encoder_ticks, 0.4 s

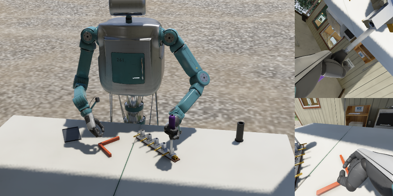R joints 11 15 -19 96 40 -60 29, 439 -82 837, -19 62 -76, 98 6 -19, 2, tips 18 35 107, 18 59 108, 7 43 74. L joints 15 40 -42 87 -87 -38 45, 564 340 935, 80 59 2, -59 80 -13, 0, tips 35 -64 103, 20 -37 68, 5 -37 67. Torso joints 379. Base. Camera 2022 437 1841, -89 -15 -43, -16 99 -2
2173,2221,1826,3139,2504,1369,2378,2,18,35,107,18,59,108,7,43,74,2221,2507,1572,3037,1054,1619,2564,0,35,-64,103,20,-37,68,5,-37,67,379,0,0,2048

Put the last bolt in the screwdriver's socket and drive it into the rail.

2174,2221,1826,3138,2503,1369,2378,2,18,35,107,18,60,108,7,43,74,2223,2504,1564,3022,1030,1611,2581,0,34,-66,102,21,-45,56,6,-47,56,378,0,0,2048
